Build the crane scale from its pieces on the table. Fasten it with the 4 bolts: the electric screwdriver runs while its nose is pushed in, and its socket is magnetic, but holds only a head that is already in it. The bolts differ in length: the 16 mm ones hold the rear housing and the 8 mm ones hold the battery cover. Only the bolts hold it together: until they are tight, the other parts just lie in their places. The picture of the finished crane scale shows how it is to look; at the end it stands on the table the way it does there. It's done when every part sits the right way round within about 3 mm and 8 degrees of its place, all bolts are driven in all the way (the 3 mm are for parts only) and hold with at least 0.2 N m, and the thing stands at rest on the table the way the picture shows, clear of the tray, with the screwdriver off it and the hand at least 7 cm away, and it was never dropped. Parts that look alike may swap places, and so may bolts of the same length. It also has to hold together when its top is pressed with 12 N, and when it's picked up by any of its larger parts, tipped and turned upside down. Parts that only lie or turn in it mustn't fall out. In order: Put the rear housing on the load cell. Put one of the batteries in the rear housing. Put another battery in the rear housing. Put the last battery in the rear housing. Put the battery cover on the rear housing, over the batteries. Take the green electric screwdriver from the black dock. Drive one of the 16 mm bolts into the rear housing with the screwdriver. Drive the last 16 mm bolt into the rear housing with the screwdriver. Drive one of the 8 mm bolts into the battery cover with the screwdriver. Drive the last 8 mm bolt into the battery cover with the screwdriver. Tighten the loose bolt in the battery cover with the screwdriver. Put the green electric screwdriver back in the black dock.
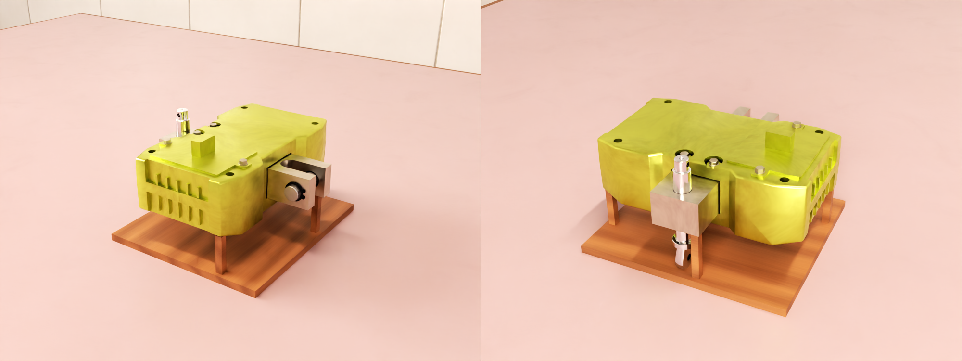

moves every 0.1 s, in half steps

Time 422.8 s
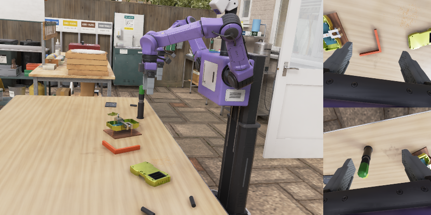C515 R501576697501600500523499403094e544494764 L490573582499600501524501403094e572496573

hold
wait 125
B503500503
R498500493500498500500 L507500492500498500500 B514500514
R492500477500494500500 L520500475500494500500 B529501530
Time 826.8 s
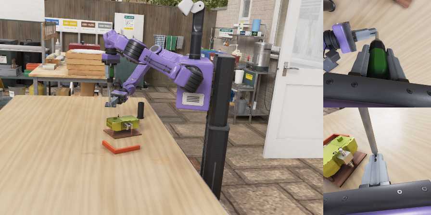C515 R433615674462529412408500539002e495545773 L433576674500600502439501421032e473529600

L504500501498454499500e505488504
L502500501500454500500
L502500501500454500500
L500500500500454500500
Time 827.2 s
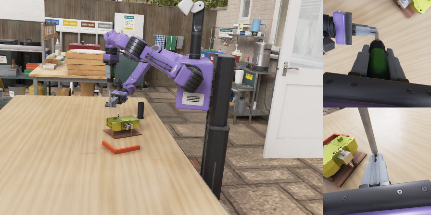C515 R433615674462529412408500539002e495545773 L433576674499600502464501407032e474526600

L502500501498454499500
L500500500500452500500
L500500500500452500500e507490506
L500500500500454500500
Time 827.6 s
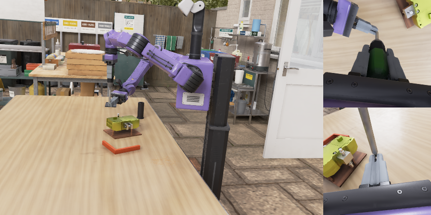C515 R433615674462529412408500539002e495545773 L433576674499600501494501400032e476523601

L501500498500458500500
L502500499500488500500
L502500499498526499500
L502500499498556499500e489520497
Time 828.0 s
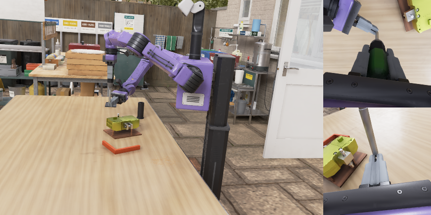C515 R433614674462528412408499539002e495545773 L433576674499600501496501400032e477522602

R500500500 L501500498498564499500
L501500498500546500500
R501500498501500498490
hold
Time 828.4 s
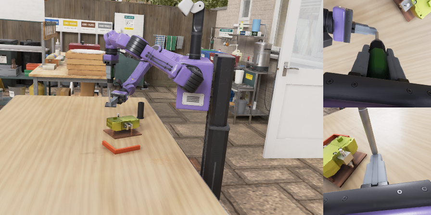C515 R432614674462529412408500539000e495545773 L433577674499600501470501404032e475525601

R502498501500500500500 L502496501500498500500
hold
R500500500 L500498500
hold
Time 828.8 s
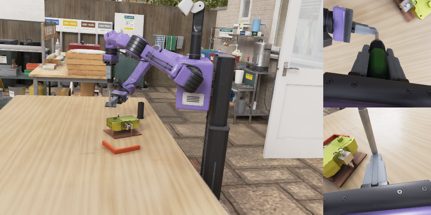C515 R433614674462529412408500539000e495545773 L433577674499600501471501404032e475525601

hold
hold
R500498500500500500514
hold
hold
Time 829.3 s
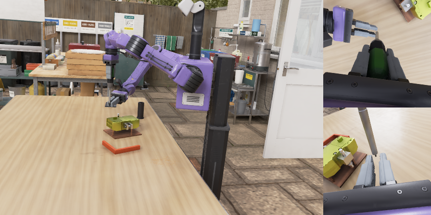C515 R432614674462529412408500539014e495545773 L433577674499600501471501404032e475525601

hold
hold
hold
hold
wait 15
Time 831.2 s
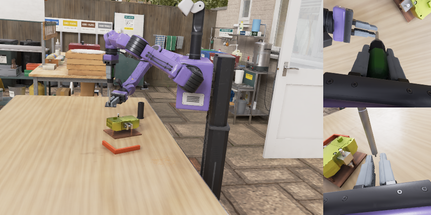C515 R432614674462529412408500539014e495545773 L433577674499600501471501404032e475525601

hold
hold
hold
hold
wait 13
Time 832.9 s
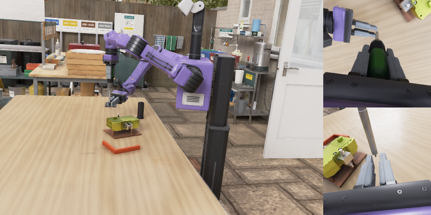C515 R432614674462529412408500539014e495545773 L433577674499600501471501404032e475525601

hold
hold
hold
hold
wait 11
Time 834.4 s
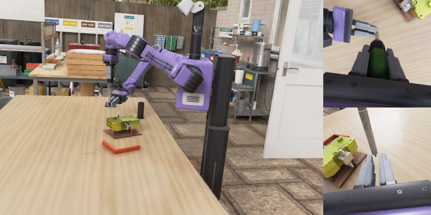C515 R432614674462529412408500539014e495545773 L433577674499600501471501404032e475525601

hold
hold
hold
hold
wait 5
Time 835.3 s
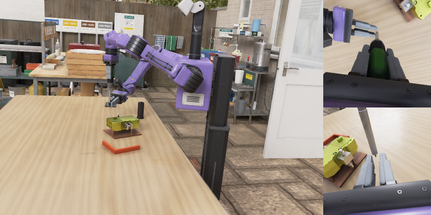C515 R432614674462529412408500539014e495545773 L433577674499600501471501404032e475525601

hold
hold
hold
hold
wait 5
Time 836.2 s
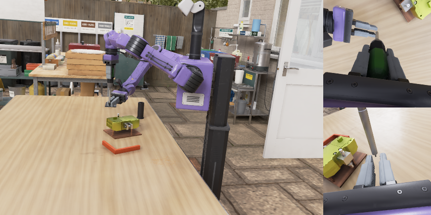C515 R432614674462529412408500539014e495545773 L433577674499600501471501404032e475525601

hold
hold
hold
hold
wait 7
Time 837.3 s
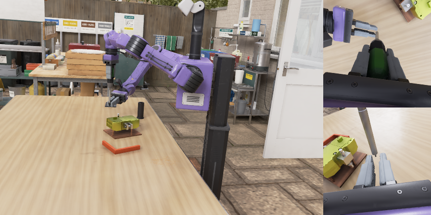C515 R432614674462529412408500539014e495545773 L433577674499600501471501404032e475525601

hold
hold
hold
hold
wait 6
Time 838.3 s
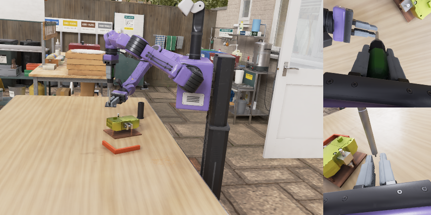C515 R432614674462529412408500539014e495545773 L433577674499600501471501404032e475525601

hold
hold
hold
hold
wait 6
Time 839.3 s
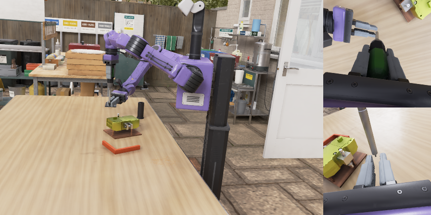C515 R432614674462529412408500539014e495545773 L433577674499600501471501404032e475525601

hold
hold
hold
hold
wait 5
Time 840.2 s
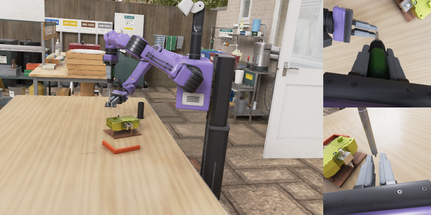C515 R432614674462529412408500539014e495545773 L433577674499600501471501404032e475525601

hold
hold
hold
hold
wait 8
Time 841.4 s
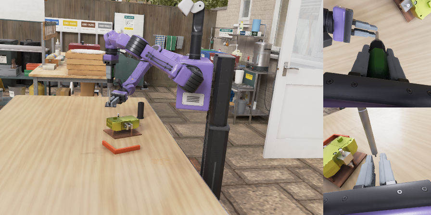C515 R432614674462529412408500539014e495545773 L433577674499600501471501404032e475525601

hold
hold
hold
hold
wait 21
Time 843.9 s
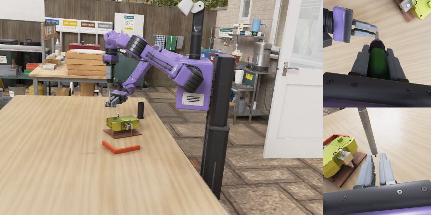C515 R432614674462529412408500539014e495545773 L433577674499600501471501404032e475525601

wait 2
R505500510
R513498527
R516498553507504498500 L503486497
R516500580514510494500 L505466491
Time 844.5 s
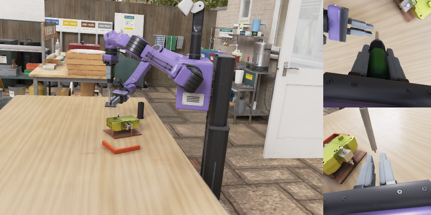C515 R434614679462530412408500540014e498543775 L433577674499600501471501404032e475525601

R507506602526514489500 L512452468
R499512615532518483500 L523456432e518478432
R489516622538522478495 L532472401500502500500
R480520623541526475500 L533492383
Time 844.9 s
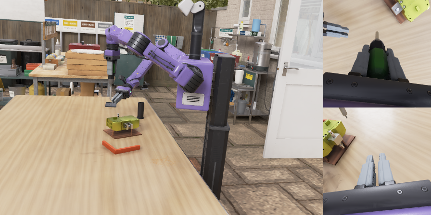C515 R434616699457548423413500549008e506531777 L436569664499600501471501404032e478521591

R476522629544528471500 L532510378e529508381
R473522632545528469500 L534524381
R475522634546530466500 L530536394
R475520632544530463500 L524546411
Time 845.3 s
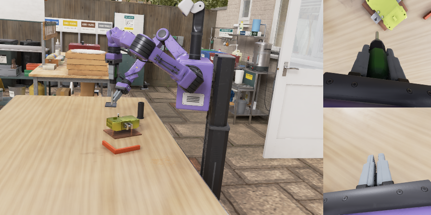C515 R430621722457573447423501563008e505514762 L442573643499600501471501404032e484523570

R477518633543530461500 L517550436e516536438
R478518631541530460500 L509548463
R478518631539530460500 L504536487
R478518629535530458500 L501520498500502500500
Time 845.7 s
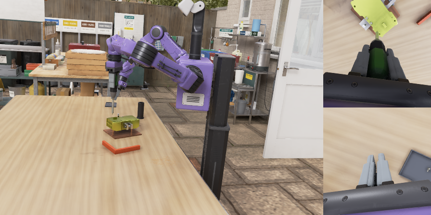C515 R426625746470592474436501577008e494510739 L444582635499600501471501404032e486529562

R481520628533528460500
R484524625528526460500
R485532612525522466500
R488540597519518470500
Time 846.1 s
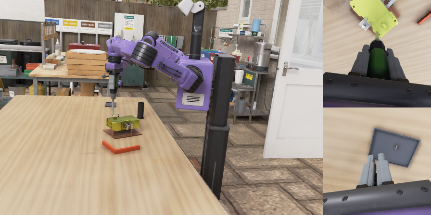C515 R423629768491599494449501586008e483524732 L444583635499600501470501405032e486529561

R491544571515514477500
R496542543511510483500
R498532520507506490500
hold
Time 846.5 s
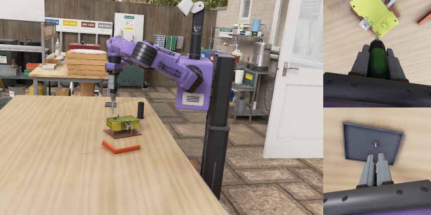C515 R422637778504600502455500589008e478536735 L444583635499600501470501405032e486529561

hold
R500500500
hold
hold
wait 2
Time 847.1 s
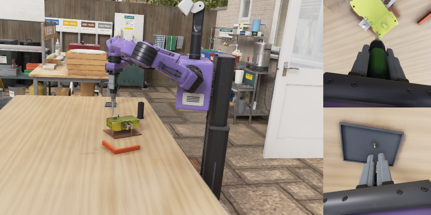C515 R422637778504600502456500590008e478537735 L444583635499600501470501405032e486529561

hold
hold
hold
hold
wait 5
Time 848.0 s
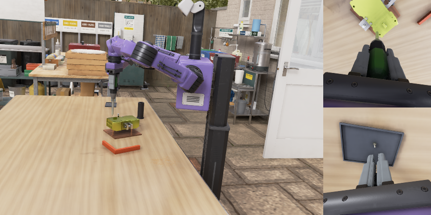C515 R422637778504600502456500590008e478537735 L444583635499600501470501405032e486529561

hold
hold
hold
hold
hold
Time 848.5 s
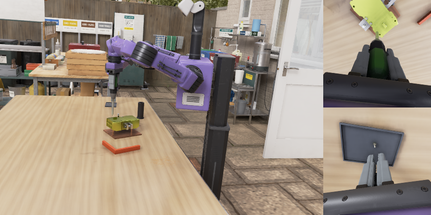C515 R422637778504600502456500590008e478537735 L444583635499600501470501405032e486529561

hold
hold
hold
hold
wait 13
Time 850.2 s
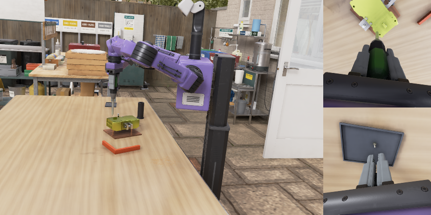C515 R422637778504600502456500590008e478537735 L444583635499600501470501405032e486529561

hold
hold
hold
hold
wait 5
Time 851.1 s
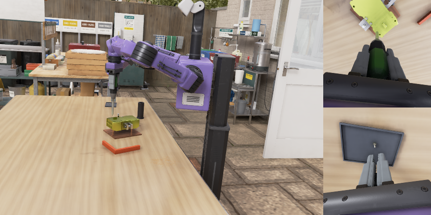C515 R422637778504600502456500590008e478537735 L444583635499600501470501405032e486529561

hold
hold
hold
hold
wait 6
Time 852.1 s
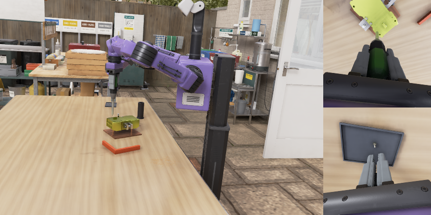C515 R422637778504600502456500590008e478537735 L444583635499600501470501405032e486529561

hold
hold
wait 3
R498500499
R494502498500502500500
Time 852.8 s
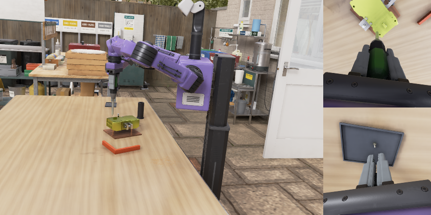C515 R421637778504600502456500590008e478537735 L444583635499600501470501405032e486529561

R493504496
R492506493
R492508493500502500500
R491508495500504500500
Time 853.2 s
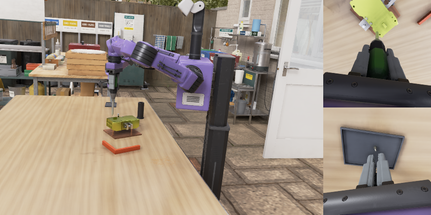C515 R420638777504600502457500590008e477539735 L444583635499600501470501405032e486529561

R495508496
R499510498
R501512498
R500512500
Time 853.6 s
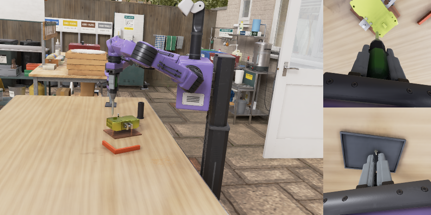C515 R419640777504600502458500591008e477541735 L444583635499600501470501405032e486529561

R500510500
R500508500
R500506500
R500506500
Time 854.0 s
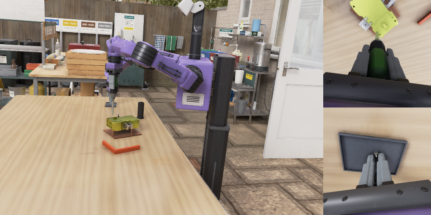C515 R419642777504600502458500591008e477542735 L444583635499600501470501405032e486529561

R500506500
hold
R500500500
hold
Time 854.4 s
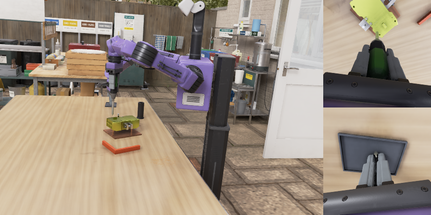C515 R419642777504600502458500591008e477542735 L444583635499600501470501405032e486529561

hold
hold
hold
hold
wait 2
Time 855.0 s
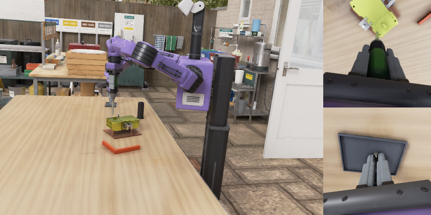C515 R419642777504600502458500591008e477542735 L444583635499600501470501405032e486529561

hold
R502502501500500500497
hold
R502502501500500500497
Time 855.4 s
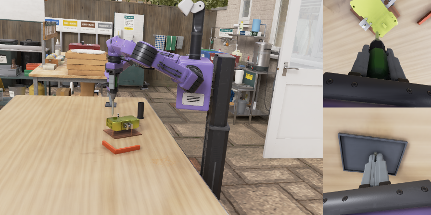C515 R419642777504600502458500591002e477542735 L444583635499600501470501405032e486529561

hold
hold
R500502500500500500506
hold
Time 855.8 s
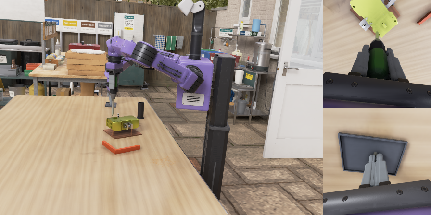C515 R419642777504600502458500591002e477542735 L444583635499600501470501405032e486529561

hold
hold
hold
hold
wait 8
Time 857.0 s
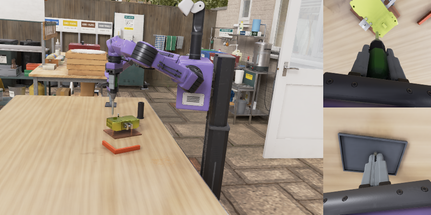C515 R419642777504600502458500591002e477542735 L444583635499600501470501405032e486529561

hold
hold
hold
hold
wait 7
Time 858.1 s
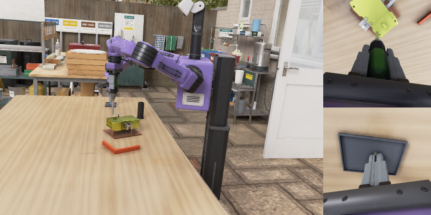C515 R419642777504600502458500591002e477542735 L444583635499600501470501405032e486529561

hold
hold
hold
hold
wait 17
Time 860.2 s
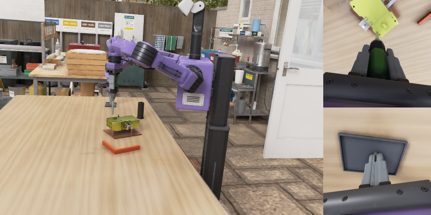C515 R419642777504600502458500591002e477542735 L444583635499600501470501405032e486529561

hold
hold
hold
hold
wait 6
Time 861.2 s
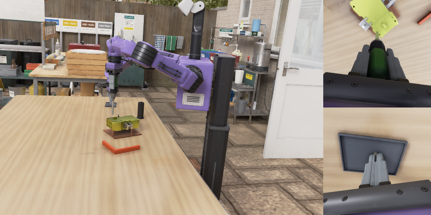C515 R419642777504600502458500591002e477542735 L444583635499600501470501405032e486529561

hold
hold
hold
hold
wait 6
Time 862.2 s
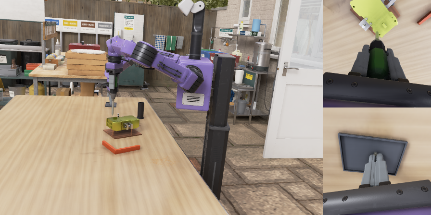C515 R419642777504600502458500591002e477542735 L444583635499600501470501405032e486529561

hold
hold
hold
hold
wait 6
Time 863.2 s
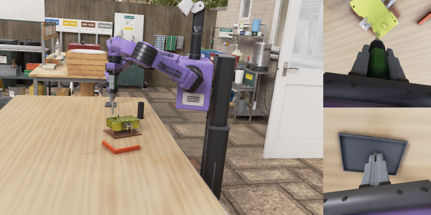C515 R419642777504600502458500591002e477542735 L444583635499600501470501405032e486529561

hold
hold
hold
hold
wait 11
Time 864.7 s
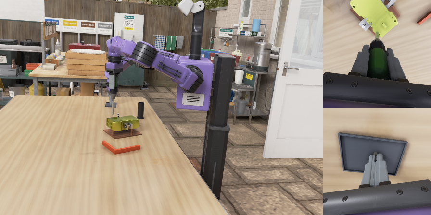C515 R419642777504600502458500591002e477542735 L444583635499600501470501405032e486529561

hold
hold
hold
hold
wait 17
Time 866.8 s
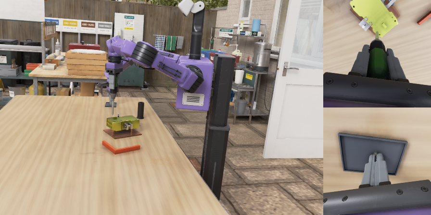C515 R419642777504600502458500591002e477542735 L444583635499600501470501405032e486529561

hold
hold
hold
hold
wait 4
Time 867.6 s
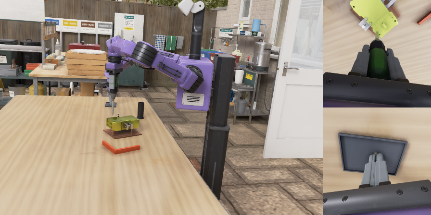C515 R419642777504600502458500591002e477542735 L444583635499600501470501405032e486529561

hold
hold
hold
hold
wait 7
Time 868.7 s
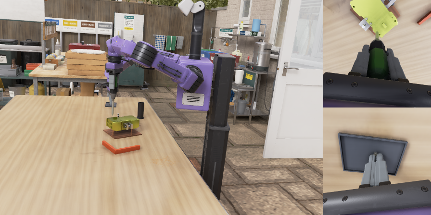C515 R419642777504600502458500591002e477542735 L444583635499600501470501405032e486529561

hold
hold
hold
hold
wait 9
